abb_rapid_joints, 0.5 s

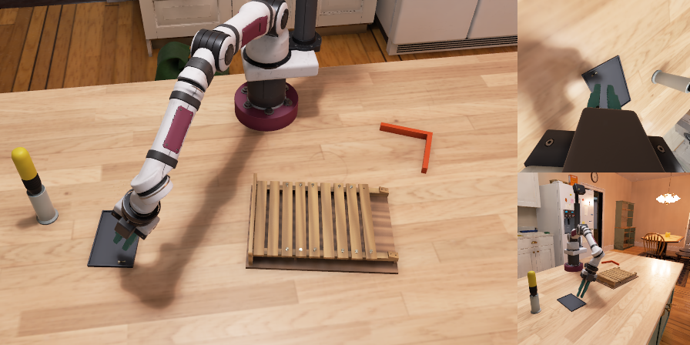R joints 30 67 51 -49 76 -1, 427 -360 52, -20 -37 -91, -55 -72 42, 12. Camera 1131 -171 995, -67 9 -74, 13 99 0
MoveAbsJ [29.6,67.0,51.5,-49.2,75.6,-0.9], vmax, fine, tool0;
g_MoveTo 12.0;

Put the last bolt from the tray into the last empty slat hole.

MoveAbsJ [26.7,64.9,58.5,-56.0,73.7,-12.5], vmax, fine, tool0;
